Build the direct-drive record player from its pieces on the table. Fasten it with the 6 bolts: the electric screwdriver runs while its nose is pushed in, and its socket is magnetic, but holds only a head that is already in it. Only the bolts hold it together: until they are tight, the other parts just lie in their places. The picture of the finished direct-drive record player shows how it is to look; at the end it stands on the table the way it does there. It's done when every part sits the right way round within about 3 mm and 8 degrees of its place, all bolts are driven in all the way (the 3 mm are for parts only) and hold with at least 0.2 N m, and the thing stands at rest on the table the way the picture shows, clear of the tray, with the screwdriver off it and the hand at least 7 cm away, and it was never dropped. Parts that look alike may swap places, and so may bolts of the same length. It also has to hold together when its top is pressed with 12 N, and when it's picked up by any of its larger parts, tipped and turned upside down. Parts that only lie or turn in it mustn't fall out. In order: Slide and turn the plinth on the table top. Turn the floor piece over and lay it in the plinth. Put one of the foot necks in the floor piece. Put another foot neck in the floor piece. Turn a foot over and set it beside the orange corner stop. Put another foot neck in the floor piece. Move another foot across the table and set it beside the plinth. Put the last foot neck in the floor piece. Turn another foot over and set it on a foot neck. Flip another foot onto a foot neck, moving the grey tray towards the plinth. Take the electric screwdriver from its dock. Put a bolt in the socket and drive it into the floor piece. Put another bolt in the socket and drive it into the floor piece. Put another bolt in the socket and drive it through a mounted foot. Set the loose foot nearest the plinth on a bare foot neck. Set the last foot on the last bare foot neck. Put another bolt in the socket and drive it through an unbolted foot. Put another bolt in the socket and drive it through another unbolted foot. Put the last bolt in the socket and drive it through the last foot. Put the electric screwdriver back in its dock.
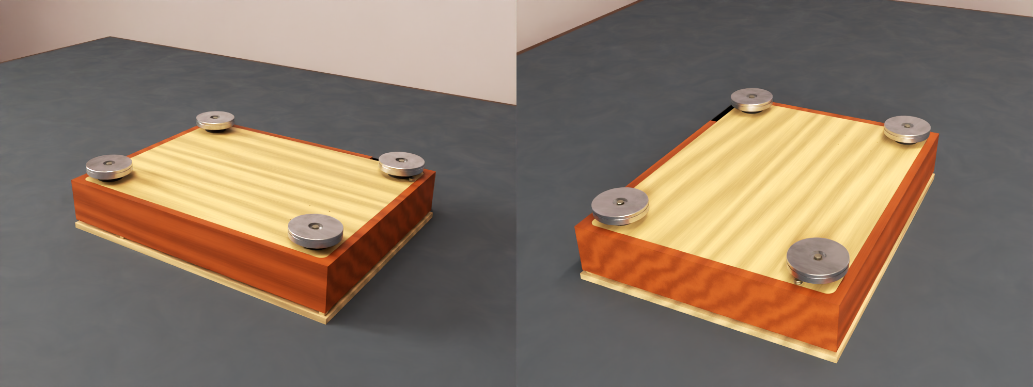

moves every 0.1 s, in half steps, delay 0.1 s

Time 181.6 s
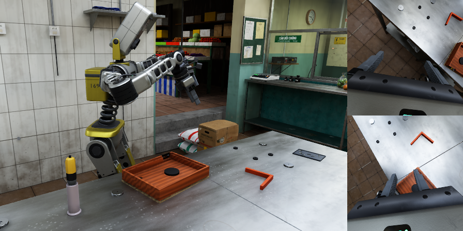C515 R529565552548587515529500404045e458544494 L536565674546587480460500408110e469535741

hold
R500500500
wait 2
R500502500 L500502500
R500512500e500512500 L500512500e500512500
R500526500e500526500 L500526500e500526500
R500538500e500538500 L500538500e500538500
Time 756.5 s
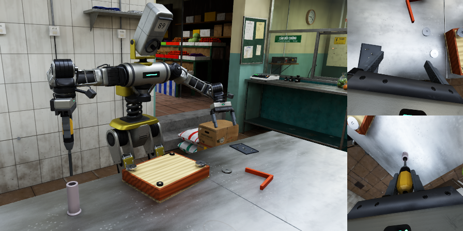C515 R416578467500600500518500402031e387540531 L575609606520587454409500460110e563576702

hold
hold
hold
hold
hold
hold
hold
hold
hold
R500498500
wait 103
L503506505503502501487
L517522522509508503500
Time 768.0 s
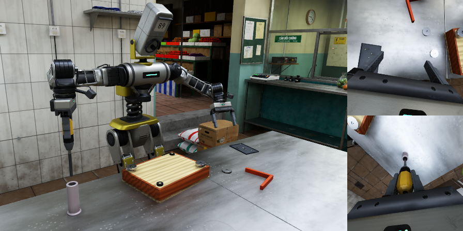C515 R416578467500600500518500402031e387540531 L575609606520587455408500460104e563576702

L531538539517516508479
L542548551523522509500
L547554560527526508479
L551556565532528508500
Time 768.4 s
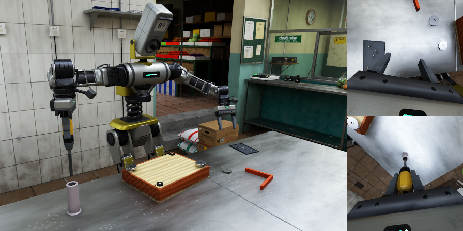C515 R416578467500600500518500402031e387540531 L583618615510593465404500472061e563573705

L551556565531528506481
L551556565529526504500
L551560565528526503483
L548562557527524501500
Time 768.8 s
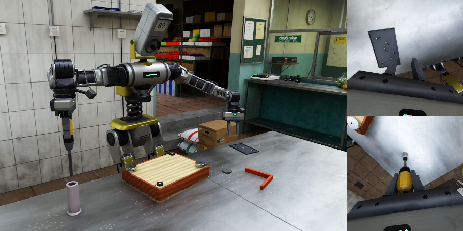C515 R416578467500600500518500402031e387540531 L594630630501599487400500492021e564573702

L540564548523520499500
L524558532513512498500
L513544515
L504524507502500499500
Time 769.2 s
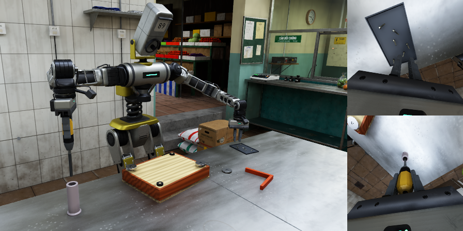C515 R416578467500600500518500402031e387540531 L601643638500600500400500505019e564576699

hold
hold
hold
hold
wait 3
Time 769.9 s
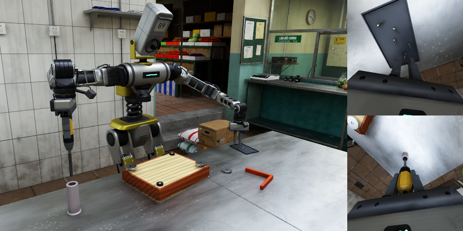C515 R416578467500600500518500402031e387540531 L601645639500600501400500504019e564576699

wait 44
L500506500500504500493
L503514501500510500500
L503520501500510500500
L503520501
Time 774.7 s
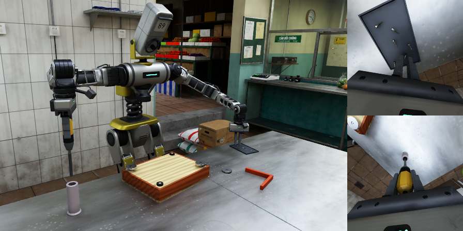C515 R416578467500600500518500402031e387540531 L602648639500600501400500510012e564577698

L500514500
hold
hold
L500502500500500500489
hold
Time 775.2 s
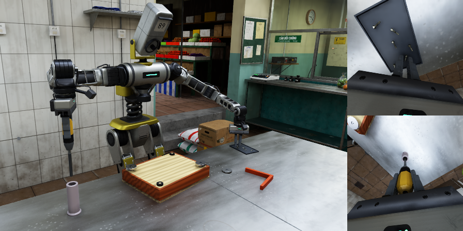C515 R416578467500600500518500402031e387540531 L602649639500600501401500510011e564578698

hold
hold
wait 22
R501498502 L500500500
R518498517 L494478494
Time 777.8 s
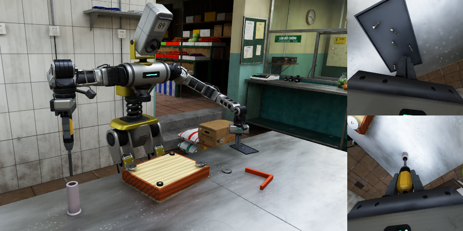C515 R416578467500600500518500402031e387540531 L602649639500600501401500510002e564578698

R540498538500502500500 L485450486
R558498557 L469438468498516501500
R569498567500504500500 L449444450496536501500
R576498569 L436460434491544504500
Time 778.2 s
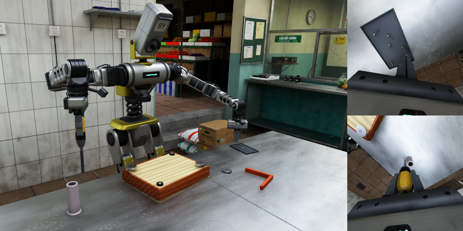C515 R428578478500600499516499401031e384541533 L595638632500600499403501523002e565575698

R579496570502504499500 L430474424486546507500
R580496572502504499500 L427480421480544509500e499524474
R579498570500504500500e519496489 L423480422475540512500
R579496570500504500500 L422480420470536520500
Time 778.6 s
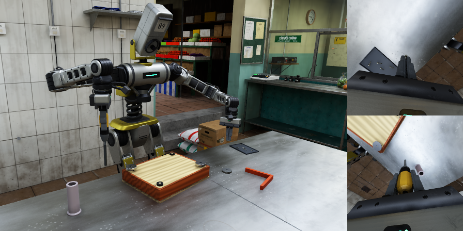C515 R445578493500600500513500401031e386541531 L579633615491599486415500553002e565579693

R581492571502504499500 L422480417466534525500
R581492573502504499500 L421480416464530532500
R580492572 L420478417460526537500
R577492571500504500500e551490480 L419474419457520544500e479546468
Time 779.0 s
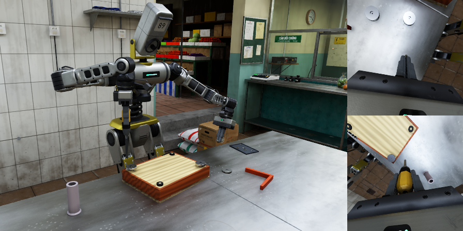C515 R462577509500600500510500401031e395540527 L561628597464587466430499572002e563584686

R574492571 L421472426455516547500
R577492571500504500500 L425472432454512550500
R579496570 L429472437455510552500
R579500570502504499500 L436474442460506551500
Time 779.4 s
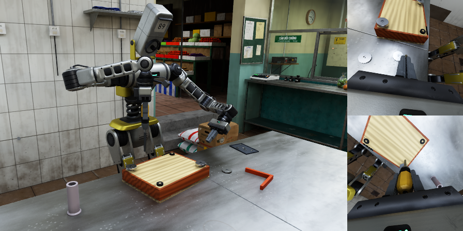C515 R479576524500600500508500400031e409538523 L545622582433552447438500579002e556595678

R577500568502504499500e581488491 L445476448461504550500
R579498567500504500500 L458480459467502541500e452538458
R579498567 L468486471477500530500
R577498568500504500500e589488510 L484492484487500516500
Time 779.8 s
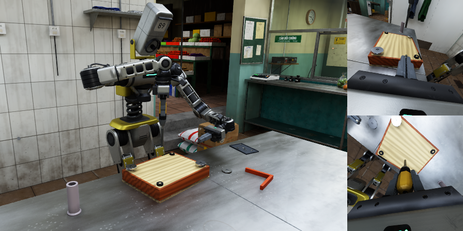C515 R496576539499600500505500400031e428536522 L535618572421515440440500580002e546604669

R576494569 L494494494e496504493
R573494569500504500500
R573494569 L500500500
R573496569501504497500
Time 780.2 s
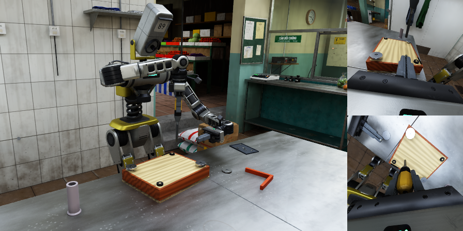C515 R513575554499600500502500400031e448533527 L534617571421512440440500580002e545604669

R575494568501504497500
R569496562
R560498556500502500500
R545496542
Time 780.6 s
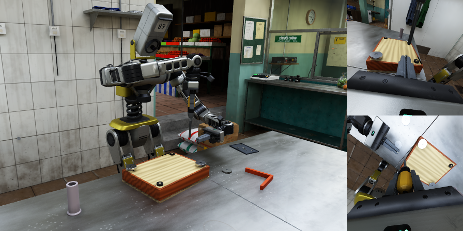C515 R528575568499600500499500400031e465531536 L534617571421512440440500580002e545604669

R532496529500502500500
R516496513
R505498504
hold
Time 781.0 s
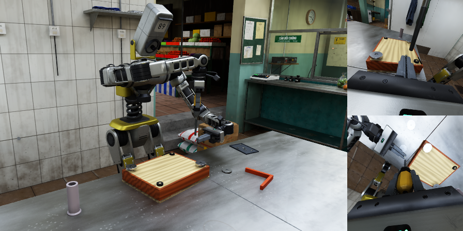C515 R532575572499600500498500400031e469531539 L534617571421512440440500580002e545604669

hold
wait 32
R504502499
R512508499499500498500
R514510500
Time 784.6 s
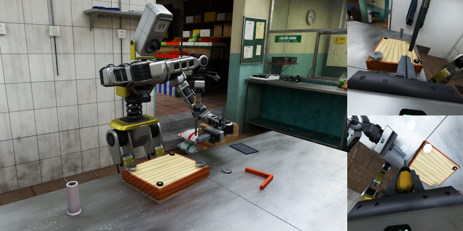C515 R533576572499600500499500400031e470531540 L534617571421512440440500580002e546604669

R513508498
hold
hold
hold
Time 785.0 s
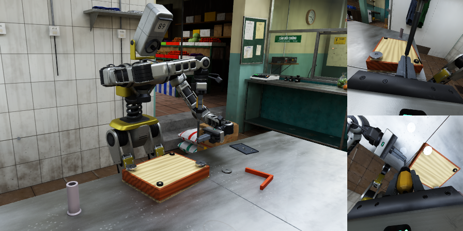C515 R535577572500600500499500400031e471532540 L534617571421512440440500580002e546604669

R500498500
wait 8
R501500502
hold
R501502502
R500504500
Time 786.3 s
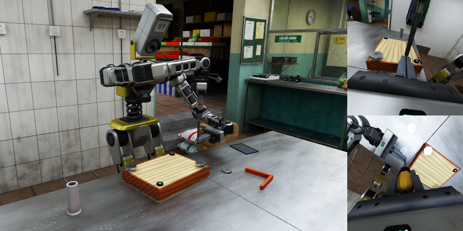C515 R535577572500600500499500400031e471532540 L534617571421512440440500580002e546604669

R498504501
R500506500 L500498500
R500508500
R498510501
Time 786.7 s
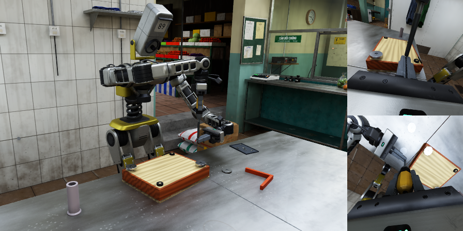C515 R535578572500600500499500400031e471533540 L534618572421512440440500580002e546604669

R498510501
R498510501
R498510501
hold
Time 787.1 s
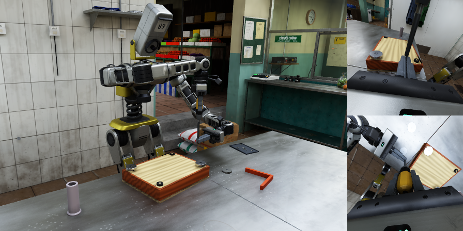C515 R535579572500600500499500400031e471533540 L534618572421513440440500580002e546604669

L500494500
hold
R500502500
R500496500
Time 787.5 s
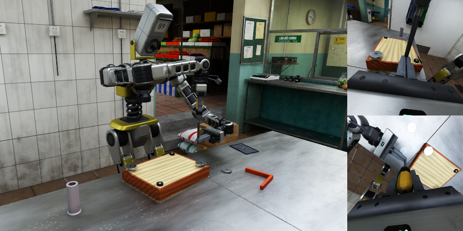C515 R535579572500600500499500400031e471533540 L534617572421512440440500580002e546604669

hold
R498502501
hold
hold
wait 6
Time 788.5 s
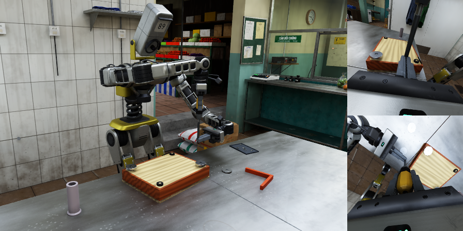C515 R535578572500600500499500400031e471533540 L534617572421512440440500580002e546604669

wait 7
L500498500498500501515
L500498500498500501512
hold
hold
hold
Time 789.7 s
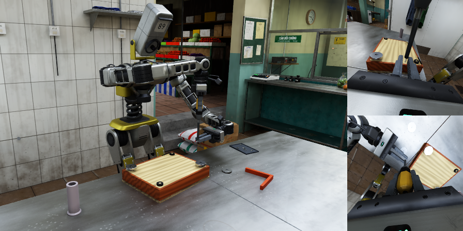C515 R535579572500600500499500400031e471533540 L534617572421511440440501580014e545604669

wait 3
R500496500
R500486500
R500476500
R500470500
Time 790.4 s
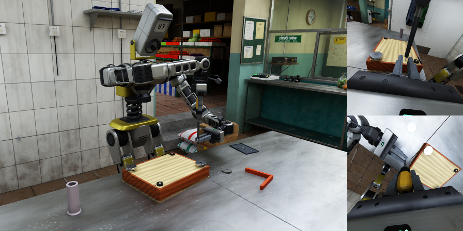C515 R535577572500600500499500400031e471532540 L534617572421511440440500580014e545604669

R500468500
R500478500
hold
hold
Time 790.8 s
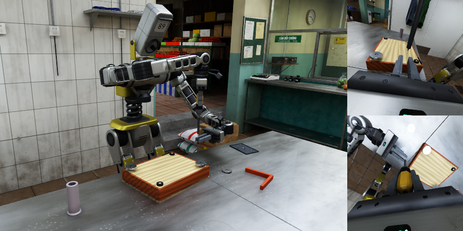C515 R535572572500600500499500400031e471530541 L534617572421511440440500580014e545604669

hold
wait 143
R487506502 L512498511
R465518502 L533496528
R442530500 L550500539509500489500
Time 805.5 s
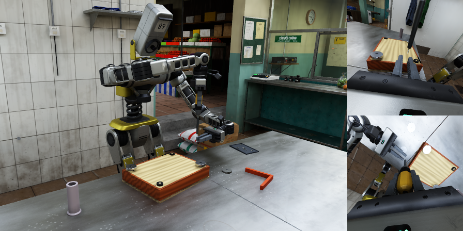C515 R531574572500600500499500400031e469531539 L538617574421511440440500580014e547603670

R427538499 L556510544524498472504
R418540497 L560518546534496458500
R418540497 L564526548538494453500
R427540499 L567528549540490452497
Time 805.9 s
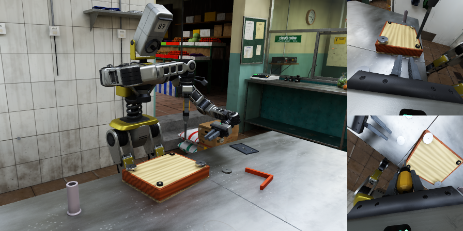C515 R515583572500600500499500400031e456536530 L551620584430546445438500578018e556595679

R441538501 L565528550541484453500
R460534501501500502500 L565526550541480458500
R478528500 L566526552542476459500
R491518501 L570524554542470462500
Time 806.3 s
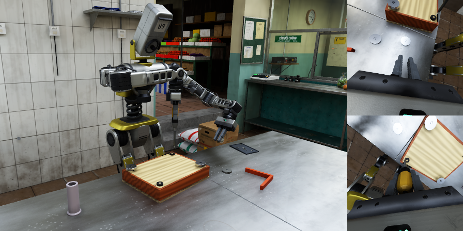C515 R505591572500600500498500400031e449540527 L565626595459580457426499568015e563585687

R497506502 L570520557541464468500e511476519
L569518560538458474505
L568520558537454480500
L567520556534450486500
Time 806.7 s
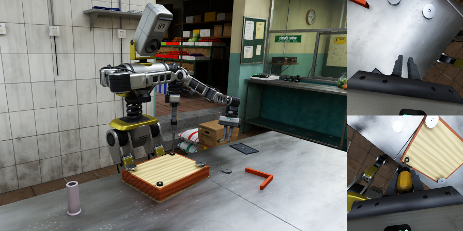C515 R505592572500600500499500400031e449541526 L581630608488596475409500542020e565580690

L564518556530446492500
L560516553527442494500
L556514551522440497500
L555514550516438499500
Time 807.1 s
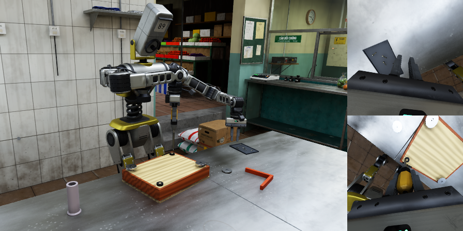C515 R505592572500600500499500400031e449541526 L594634620499600493400499500020e566578690

L555516550513438501503
L550522546508438502500
L543528536506438501496
L530536526503452501500
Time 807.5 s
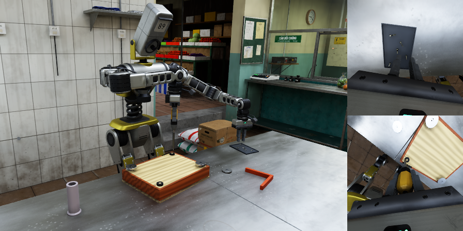C515 R505592572500600500499500400031e449541526 L605639629500600500411500454021e566579690

L517542515500476500500
L510534508
L504516502
hold
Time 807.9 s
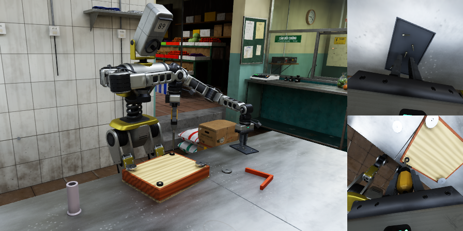C515 R505592572500600500499500400031e449541526 L608645632499600500417500444018e565581689

hold
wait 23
R500500500
R506504498
R512512497
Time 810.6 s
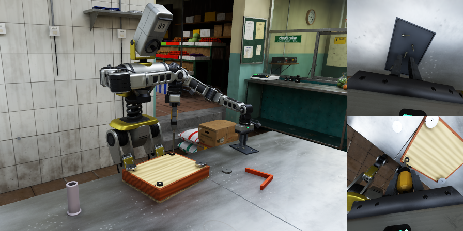C515 R505592572500600500499500400031e449541527 L608645631500600500417500445018e565581689

R515514497
R513510498
R509506499
R506506498499500496500
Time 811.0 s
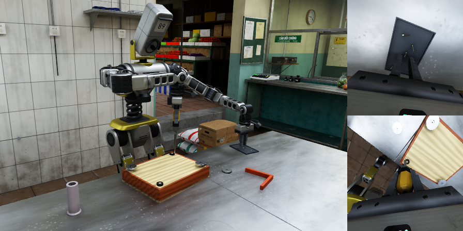C515 R507594572498600501499501400031e452542527 L608645632500600500417500445018e565581689

hold
hold
hold
hold
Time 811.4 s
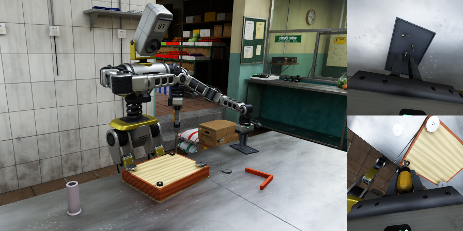C515 R508595571501600500499500400031e451542527 L608645631500600500417500445018e565581689

hold
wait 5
R497498499
R496500501
R496500501
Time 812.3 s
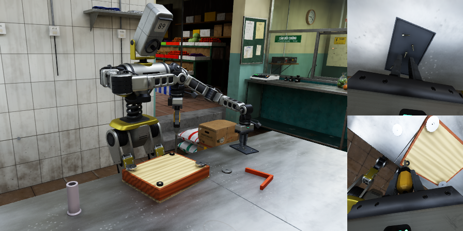C515 R508595571500600500499500400031e451542527 L608645631500600500417500445018e565581689

R497502499
R499502498
R500504500
hold
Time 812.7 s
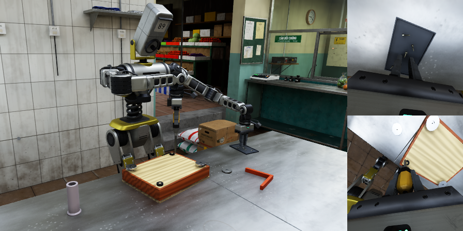C515 R507596571500600500499500400031e450543527 L608645631500600500417500445018e565581689

hold
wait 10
R498498501
R499496503
R502496503
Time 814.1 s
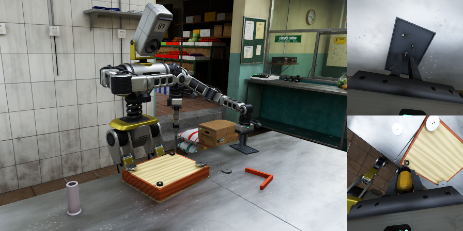C515 R507596571500600500499500400031e450543527 L608645631500600500417500445018e565581689

hold
R500498500
R498500497
hold
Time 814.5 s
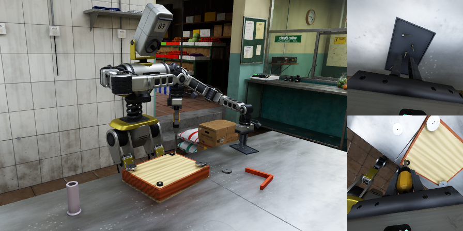C515 R507596572500600500499500400031e450543527 L608645631500600500417500445018e565581689

R502498499
R504498502
R502498503
R498498501
